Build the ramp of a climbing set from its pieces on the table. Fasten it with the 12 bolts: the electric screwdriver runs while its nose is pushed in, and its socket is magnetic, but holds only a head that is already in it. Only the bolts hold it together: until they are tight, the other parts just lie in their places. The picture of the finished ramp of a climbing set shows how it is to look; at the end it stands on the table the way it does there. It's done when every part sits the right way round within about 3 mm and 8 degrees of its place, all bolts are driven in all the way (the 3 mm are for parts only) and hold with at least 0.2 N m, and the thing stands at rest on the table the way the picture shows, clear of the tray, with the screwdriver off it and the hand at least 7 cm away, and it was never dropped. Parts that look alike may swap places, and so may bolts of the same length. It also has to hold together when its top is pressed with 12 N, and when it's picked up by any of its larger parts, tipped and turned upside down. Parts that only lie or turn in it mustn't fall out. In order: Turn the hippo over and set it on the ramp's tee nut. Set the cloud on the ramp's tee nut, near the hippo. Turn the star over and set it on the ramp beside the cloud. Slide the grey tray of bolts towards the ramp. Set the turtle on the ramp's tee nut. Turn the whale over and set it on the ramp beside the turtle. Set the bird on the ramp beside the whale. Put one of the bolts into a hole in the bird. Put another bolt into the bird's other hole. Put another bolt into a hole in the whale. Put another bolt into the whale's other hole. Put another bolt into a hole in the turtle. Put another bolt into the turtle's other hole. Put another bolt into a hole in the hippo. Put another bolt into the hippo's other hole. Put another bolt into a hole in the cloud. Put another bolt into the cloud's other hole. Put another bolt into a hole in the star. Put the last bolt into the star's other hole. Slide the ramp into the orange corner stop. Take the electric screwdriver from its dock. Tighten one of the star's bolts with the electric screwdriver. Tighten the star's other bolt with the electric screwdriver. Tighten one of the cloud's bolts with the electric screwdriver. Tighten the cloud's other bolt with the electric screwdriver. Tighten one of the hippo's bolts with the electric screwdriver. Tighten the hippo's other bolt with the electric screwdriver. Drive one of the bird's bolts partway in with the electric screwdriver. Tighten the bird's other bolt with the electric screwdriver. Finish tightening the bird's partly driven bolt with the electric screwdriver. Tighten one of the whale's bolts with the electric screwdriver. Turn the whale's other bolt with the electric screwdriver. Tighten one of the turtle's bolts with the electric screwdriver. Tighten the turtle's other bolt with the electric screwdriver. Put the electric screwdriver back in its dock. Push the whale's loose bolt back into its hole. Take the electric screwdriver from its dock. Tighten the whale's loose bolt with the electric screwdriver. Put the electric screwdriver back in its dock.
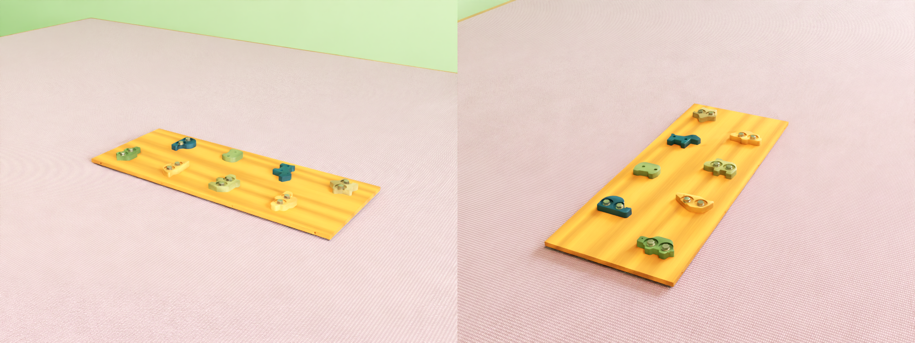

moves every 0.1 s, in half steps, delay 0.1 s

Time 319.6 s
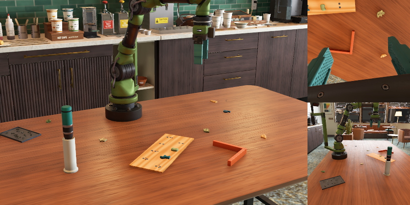C518 R543574607500600500530500596094e485526658

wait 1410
R500496500
R500492500
R499490502
R501492503499500502464
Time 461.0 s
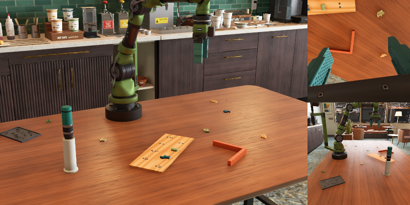C518 R543573607500600500530500596094e485526658

R504502509497500505500
R506518514498500508500
R507542521497500510500
R509564527495498511500
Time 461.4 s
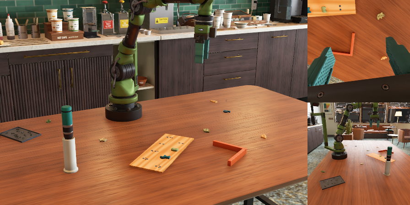C518 R544577610494600498530503595073e487527659

R510578529495496511500
R511588528496496509500
R511594528495496506500
R510594529496494503500
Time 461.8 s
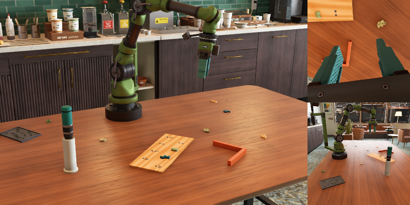C518 R546596616487599494526509596058e489527661

R510594529500494500500
R510596529501494498500
R508594529503492495500
R506590528504492493500
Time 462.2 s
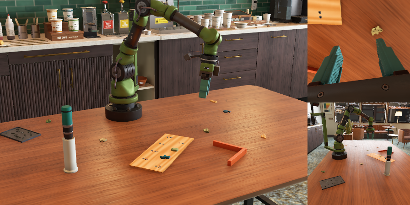C518 R549617622489599494521508597058e492528660

R507590526504492491500
R510588525505492489500
R507582521507494490500
R505572518507496490500
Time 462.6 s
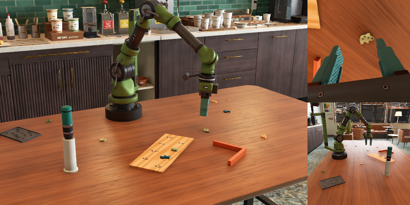C518 R550637628495600498516503599058e497532657

R503556513504498493500
R504542506503498495500
R502526501
R500514500
